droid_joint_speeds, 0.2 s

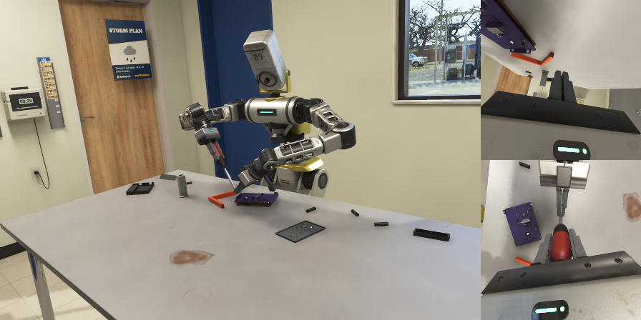R joints 86 18 -75 82 100 -78 -49, 476 51 233, -4 50 -87, 93 33 15, 30. L joints 69 56 -83 95 121 -51 115, 468 136 107, 7 -75 -66, 100 9 0, 2. Torso joints 369. Base. Camera 1415 1137 549, -68 -70 -23, -70 71 -9

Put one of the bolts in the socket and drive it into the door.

[0.00, 0.00, 0.00, 0.00, 0.00, 0.00, 0.00, 0.81, 0.00, 0.00, 0.00, 0.00, 0.00, 0.00, 0.00, 1.00, 0.000, 0.000, 0.000, 0.00]
